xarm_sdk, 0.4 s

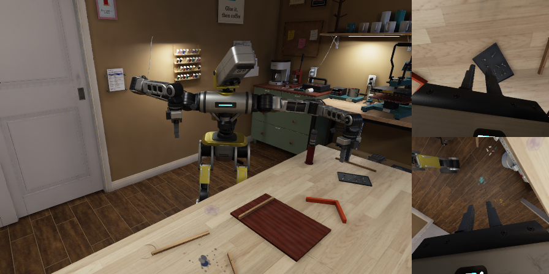R 384 -225 257, 0 0 -100, 97 26 0, 27. L 283 609 112, 0 0 -100, -44 90 0, 24. Base. Camera 1501 5 679, -93 -8 -36, -8 100 0
right.set_servo_cartesian([384.1, -225.4, 256.8, -180.0, -0.1, 104.8])
right.set_gripper_position(210)
left.set_servo_cartesian([283.5, 609.4, 112.1, -179.8, 0.2, -154.1])
left.set_gripper_position(188)
base.move(0.0, 0.0, 0.0)

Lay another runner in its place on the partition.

right.set_servo_cartesian([384.1, -225.4, 256.9, -180.0, -0.1, 104.8])
left.set_servo_cartesian([229.8, 689.0, 121.8, -180.0, 0.3, -141.4])
